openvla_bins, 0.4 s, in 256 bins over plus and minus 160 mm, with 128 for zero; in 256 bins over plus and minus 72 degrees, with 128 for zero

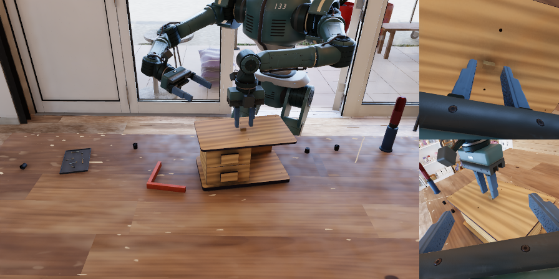R -36 -163 1172, 83 47 -29, -51 45 -73, 110. L 113 -55 1146, -1 85 53, 99 -8 14, 36. Base. Camera 753, 0 -85 -53

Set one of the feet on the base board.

128 128 128 128 128 128 255 128 123 124 128 128 128 84 128 128 128
